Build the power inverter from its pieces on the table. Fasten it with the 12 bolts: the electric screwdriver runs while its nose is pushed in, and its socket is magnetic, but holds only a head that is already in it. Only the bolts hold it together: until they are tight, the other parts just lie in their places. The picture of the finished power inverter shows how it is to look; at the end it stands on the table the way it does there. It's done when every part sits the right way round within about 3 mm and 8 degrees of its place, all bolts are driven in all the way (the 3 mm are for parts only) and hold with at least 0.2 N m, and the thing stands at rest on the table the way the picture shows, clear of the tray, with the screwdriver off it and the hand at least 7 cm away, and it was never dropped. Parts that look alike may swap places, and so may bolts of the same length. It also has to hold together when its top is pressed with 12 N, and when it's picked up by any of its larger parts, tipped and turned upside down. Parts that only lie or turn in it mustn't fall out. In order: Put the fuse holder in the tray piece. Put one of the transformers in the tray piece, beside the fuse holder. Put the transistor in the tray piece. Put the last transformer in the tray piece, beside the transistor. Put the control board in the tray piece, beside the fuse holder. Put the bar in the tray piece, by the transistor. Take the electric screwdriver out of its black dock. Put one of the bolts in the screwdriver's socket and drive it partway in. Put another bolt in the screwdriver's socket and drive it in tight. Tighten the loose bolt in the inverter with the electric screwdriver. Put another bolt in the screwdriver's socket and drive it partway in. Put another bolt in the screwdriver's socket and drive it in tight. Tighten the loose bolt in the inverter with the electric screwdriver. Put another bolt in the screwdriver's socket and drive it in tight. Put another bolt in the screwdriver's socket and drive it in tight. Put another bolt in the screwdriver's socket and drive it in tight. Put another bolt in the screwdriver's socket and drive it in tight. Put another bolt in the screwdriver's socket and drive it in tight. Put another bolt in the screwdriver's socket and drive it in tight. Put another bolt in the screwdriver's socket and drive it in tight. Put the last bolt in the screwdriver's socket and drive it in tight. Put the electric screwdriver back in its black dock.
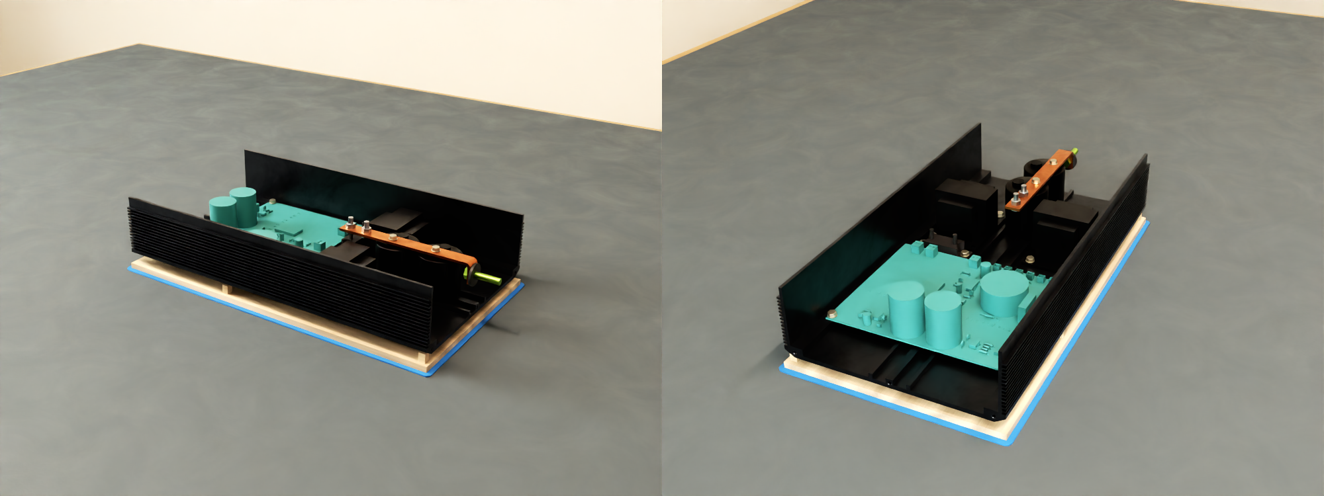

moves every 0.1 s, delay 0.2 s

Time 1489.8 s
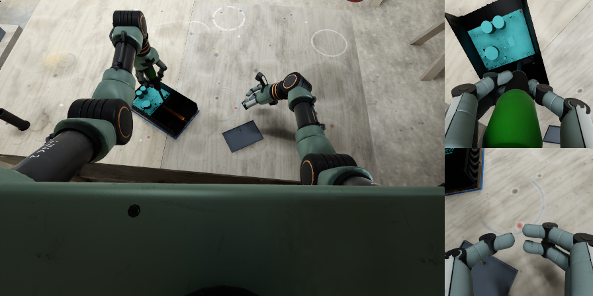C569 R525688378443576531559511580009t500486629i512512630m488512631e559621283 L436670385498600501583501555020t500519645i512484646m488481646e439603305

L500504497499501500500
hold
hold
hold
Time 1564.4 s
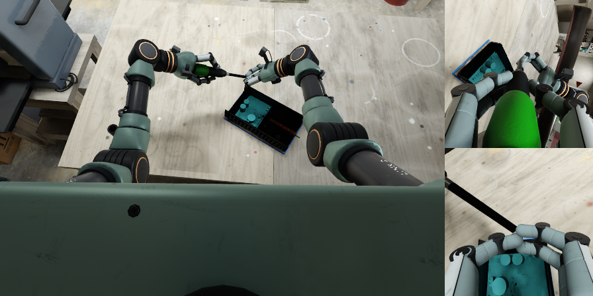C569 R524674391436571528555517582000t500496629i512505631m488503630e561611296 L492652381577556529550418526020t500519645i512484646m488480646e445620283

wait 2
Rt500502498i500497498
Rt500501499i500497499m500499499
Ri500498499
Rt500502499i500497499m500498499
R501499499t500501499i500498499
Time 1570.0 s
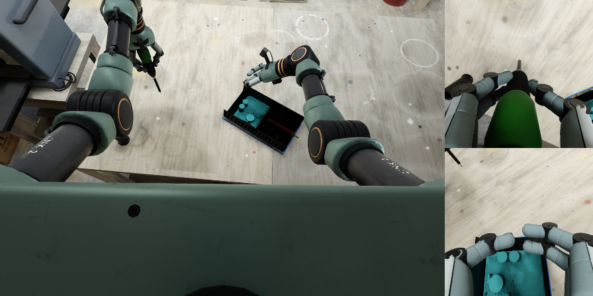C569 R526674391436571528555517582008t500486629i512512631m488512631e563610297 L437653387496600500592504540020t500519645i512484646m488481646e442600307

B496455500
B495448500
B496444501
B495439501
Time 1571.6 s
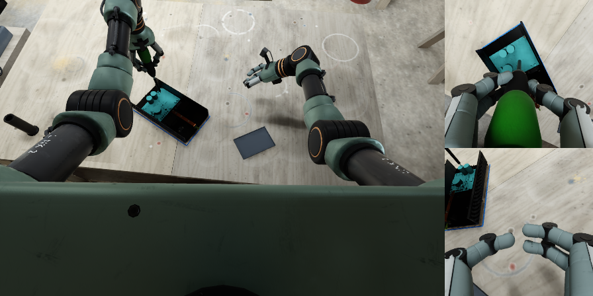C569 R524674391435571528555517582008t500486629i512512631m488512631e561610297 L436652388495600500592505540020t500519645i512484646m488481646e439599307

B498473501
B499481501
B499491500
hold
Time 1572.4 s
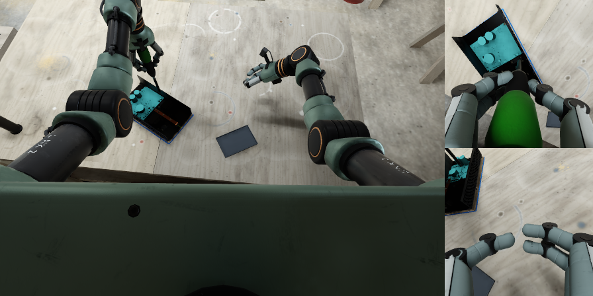C569 R525674391436571528555517582008t500486629i512512631m488512631e562610297 L436652388495600500592504540020t500519645i512484646m488481646e441599307

hold
hold
hold
hold
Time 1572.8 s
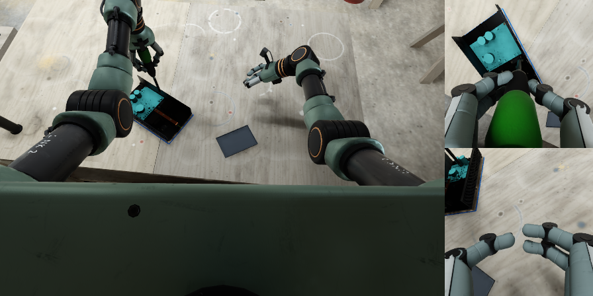C569 R525675391435571528555517582008t500486629i512512631m488512631e561610297 L436652388495600500592504540020t500519645i512484646m488481646e440599307

hold
hold
hold
hold
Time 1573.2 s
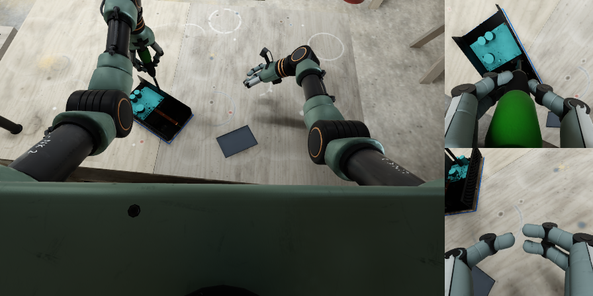C569 R525674391436571528555517582008t500486629i512512631m488512631e562610297 L436652388495600500592504540020t500519645i512484646m488481646e440599307

hold
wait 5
Lm500528486
hold
hold
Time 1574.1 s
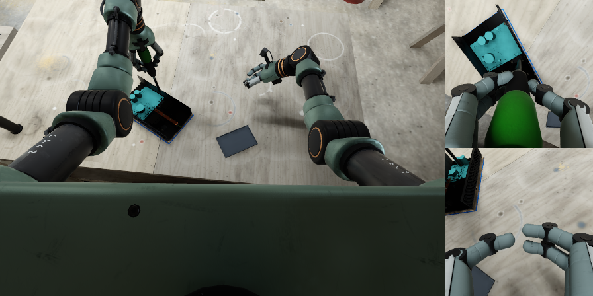C569 R525674391436571528555517582008t500486629i512512631m488512631e561610297 L436652388495600500592504540020t500519645i512484646m488481646e440599307

hold
hold
hold
hold
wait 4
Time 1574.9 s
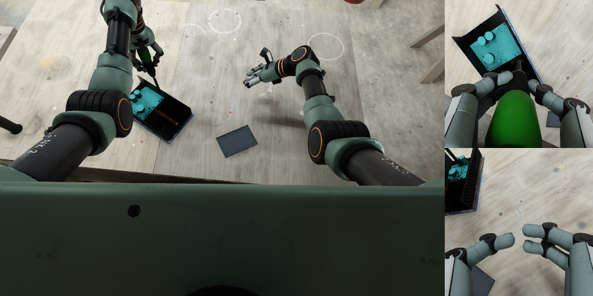C569 R525674391436571528555517582008t500486629i512512631m488512631e562610297 L436652388495600500592504540020t500519645i512484646m488481646e440599307

hold
hold
hold
hold
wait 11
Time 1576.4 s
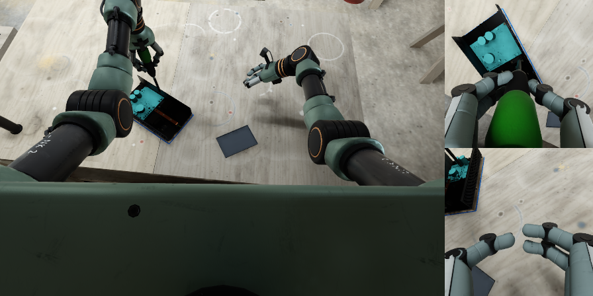C569 R525674391436571528555517582008t500486629i512512631m488512631e562610297 L436652388495600500592504540020t500519645i512484646m488481646e440599307

hold
hold
hold
hold
hold
hold
Lt500470484
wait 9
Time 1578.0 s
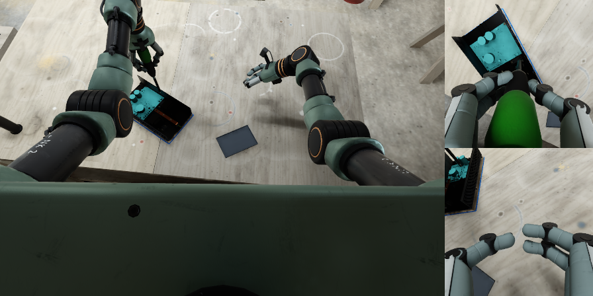C569 R525674391436571528555517582008t500486629i512512631m488512631e562610297 L436652388495600500592504540020t500519645i512484646m488481646e440599307

hold
hold
hold
hold
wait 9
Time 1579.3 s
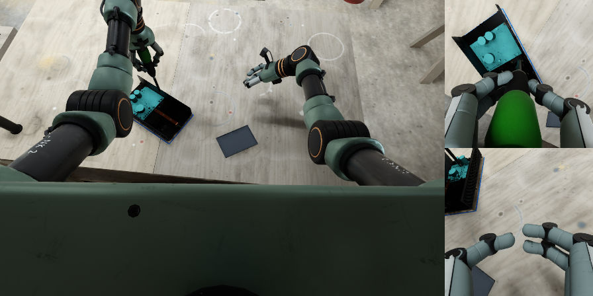C569 R525674391436571528555517582008t500486629i512512631m488512631e562610297 L436652388495600500592504540020t500519645i512484646m488481646e440599307

hold
hold
hold
hold
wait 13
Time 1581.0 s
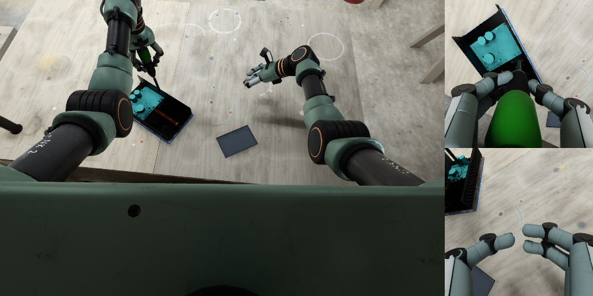C569 R525674391436571528555517582008t500486629i512512631m488512631e562610297 L436652388495600500592504540020t500519645i512484646m488481646e440599307

hold
hold
hold
hold
hold
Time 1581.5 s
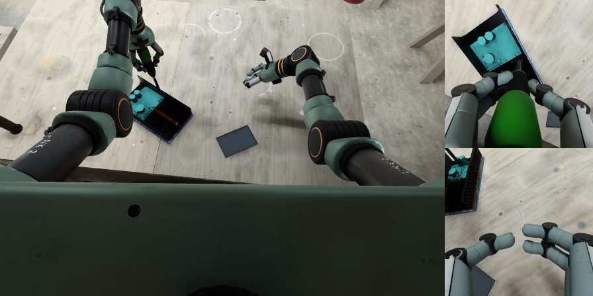C569 R525674391436571528555517582008t500486629i512512631m488512631e562610297 L436652388495600500592504540020t500519645i512484646m488481646e440599307

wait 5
Li500521491
hold
hold
hold
hold
Lm500528487
hold
hold
hold
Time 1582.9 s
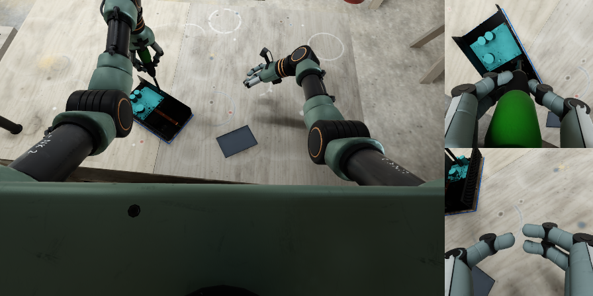C569 R525674391436571528555517582008t500486629i512512631m488512631e562610297 L436652388495600500592504540020t500519645i512484646m488480646e440599307

L500500498
L501503498
L501509498
L502514498
L502518497
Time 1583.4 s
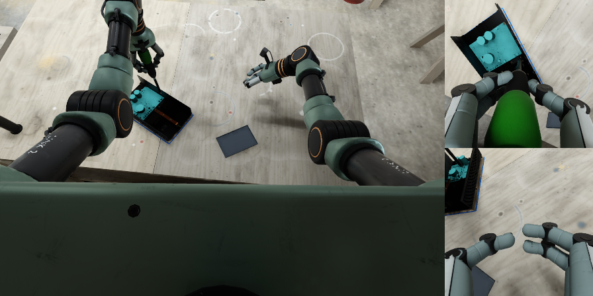C569 R525674391436571528555517582008t500486629i512512631m488512631e562610297 L437655388495600500592504540020t500519645i512484646m488480646e440600307

L501518497
L501516498
L500511498
L500506498
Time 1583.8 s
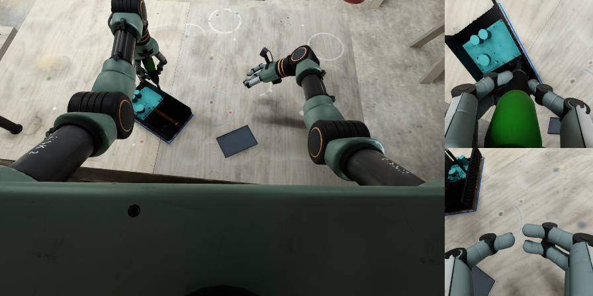C569 R525674391436571528555517582008t500486629i512512631m488512631e562610297 L437664387495600500592504540020t500519645i512484646m488480646e441600307

L500503498
L500500499
L500498499
hold
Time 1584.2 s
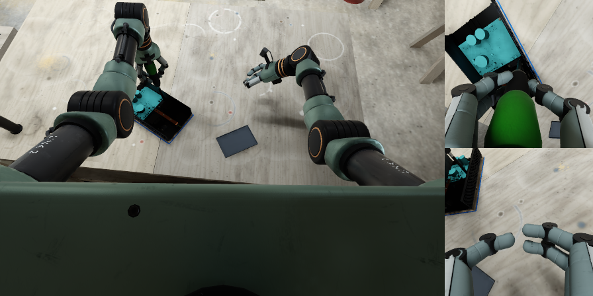C569 R525674391436571528555517582008t500486629i512512631m488512631e562610297 L437666387495600500592504540020t500519645i512484646m488480646e441600307

hold
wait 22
L500499499
hold
L500499498
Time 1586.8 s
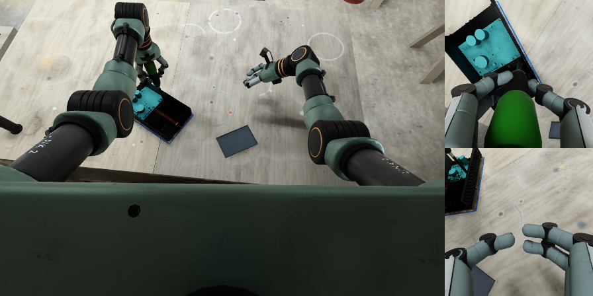C569 R525674391436571528555517582008t500486629i512512631m488512631e562610297 L437667388495600500592504540020t500519645i512484646m488480646e441599307

L500500498
L500500498
L500499499
hold
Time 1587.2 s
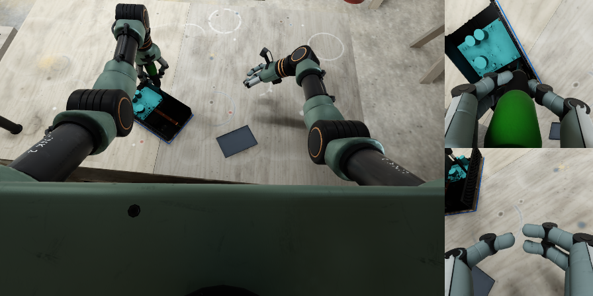C569 R525674391436571528555517582008t500486629i512512631m488512631e562610297 L437668388495600500592504540020t500519645i512484646m488480646e441599308

hold
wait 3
L500499497
L500501497
L500503498
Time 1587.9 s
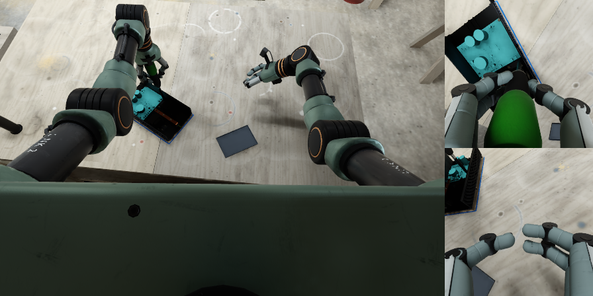C569 R525674391436571528555517582008t500486629i512512631m488512631e562610297 L437668388495600500592504540020t500519645i512484646m488480646e441599308

L501503498
L500504497500501500500
L500504497
hold
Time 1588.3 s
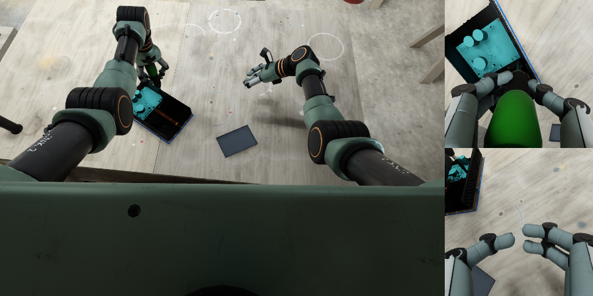C569 R525674391435571528555517582008t500486629i512512631m488512631e561610298 L437669388495600500592504539020t500519645i512484646m488480645e440598309

L500503496
hold
hold
L500504496
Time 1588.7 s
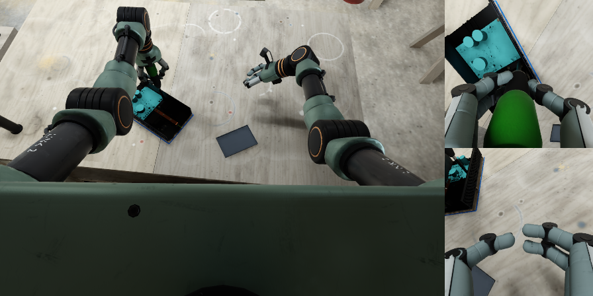C569 R525674391435571528555517582008t500486629i512512631m488512631e561610298 L437669388495600500592504539020t500519645i512484646m488480645e440599308

hold
L500504496499501500500
hold
hold
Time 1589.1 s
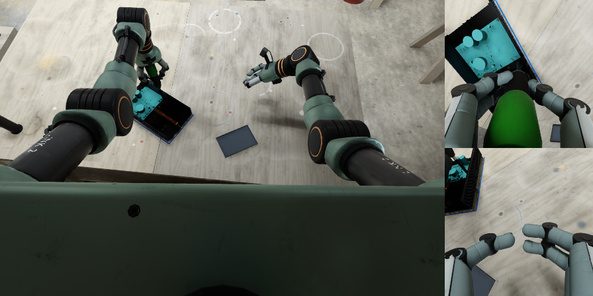C569 R525674391435571528555517582008t500486629i512512631m488512631e561610298 L437670388495600500592504539020t500519644i512484646m488480646e440599308

L500504497
L500504497500501500500
hold
hold
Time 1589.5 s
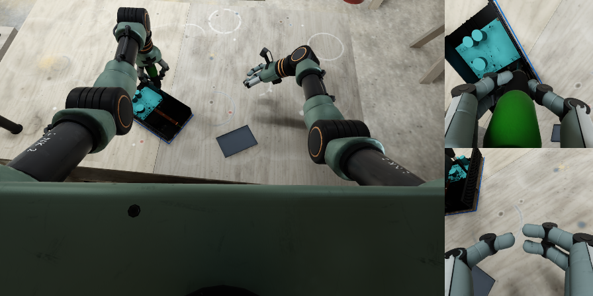C569 R525674391435571528555517582008t500486629i512512631m488512631e561610298 L437670388495600500592504538020t500519644i512484646m488480645e440598309

hold
hold
L500504496
hold
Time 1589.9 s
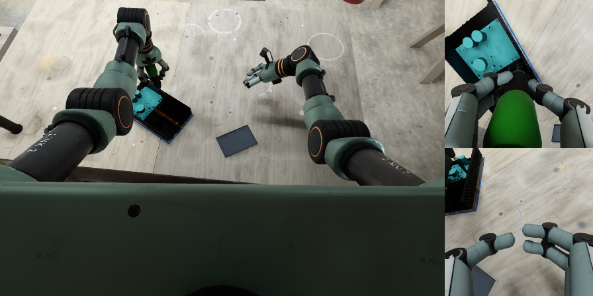C569 R525674391435571528555517582008t500486629i512512631m488512631e561610298 L437670388495600501593504537020t500519644i512484646m488480645e441599308

hold
L500504497499501500500
hold
hold
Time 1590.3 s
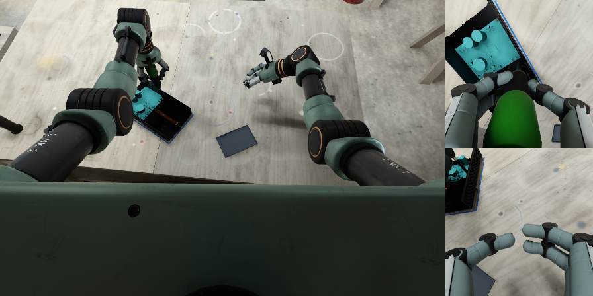C569 R525674391435571528555517582008t500486629i512512631m488512631e561610298 L437670388495600500593505537020t500519644i512484646m488480645e441598309

L500504496
hold
L500504496500501500500
hold
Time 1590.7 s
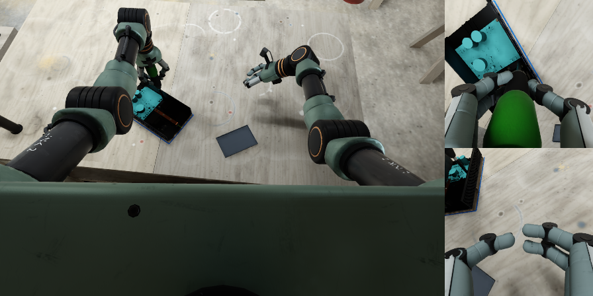C569 R525674391435571528555517582008t500486629i512512631m488512631e561610298 L437670388495600500593505537020t500519644i512484646m488480645e441598309

hold
hold
hold
L500504497
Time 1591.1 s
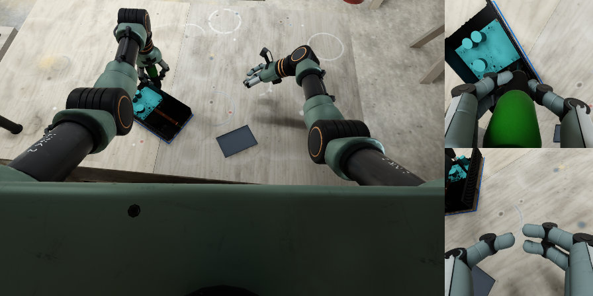C569 R525674391435571528555517582008t500486629i512512631m488512631e561610298 L437670388495600501593505536020t500519644i512484646m488480645e441599308

hold
L500504496
L500504496500501500500
hold
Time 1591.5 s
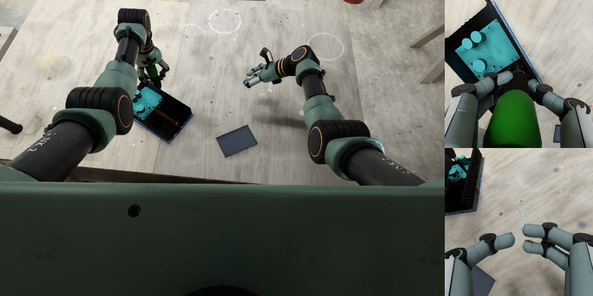C569 R525674391435571528555517582008t500486629i512512631m488512631e561610298 L437670388495600501593505536020t500519644i512484646m488480645e441598309

hold
L500504497499501499500
hold
hold
